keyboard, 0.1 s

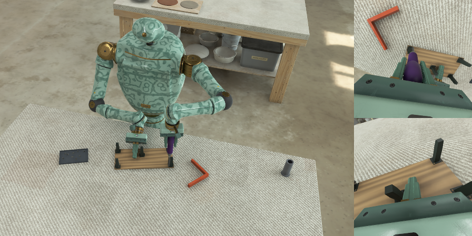R -127 1419 1345, -3 52 -85, -100 0 4, 0. L 56 1268 1293, 0 100 -1, -99 0 -10, 35. Base. Camera 1441, 5 65 76, 100 -7 0

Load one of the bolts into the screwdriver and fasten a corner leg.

L> f1 x10
